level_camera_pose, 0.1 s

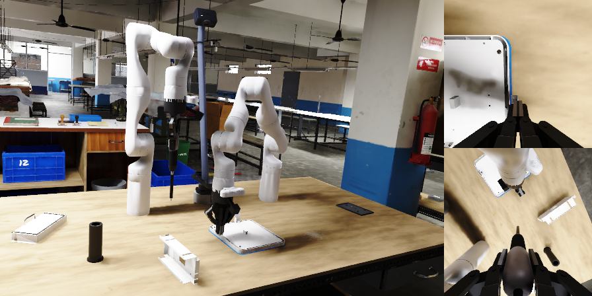R -146 207 1184, 1 100 1, -4 1 -100, 34. L 33 498 1193, 1 100 1, -85 1 -52, 0. Camera 551, 1 18 98, 100 -8 0
R463552546501600501496501400034 L508625548501600501415501448000

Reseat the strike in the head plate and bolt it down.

R463551546501600501496501400000
